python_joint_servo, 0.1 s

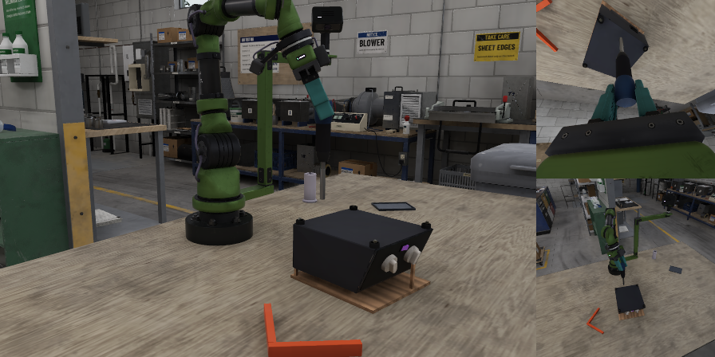R joints 17 -14 -1 109 -4 83 -79, 328 -34 326, 35 23 -91, -55 84 0, 34. Camera 821 -805 378, -62 76 -20, 77 64 0
arm.servo_j([0.296, -0.240, -0.021, 1.899, -0.067, 1.445, -1.386])
arm.gripper.move(0.034)

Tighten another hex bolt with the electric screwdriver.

arm.servo_j([0.326, -0.207, -0.120, 1.870, -0.080, 1.495, -1.530])
arm.gripper.move(0.001)
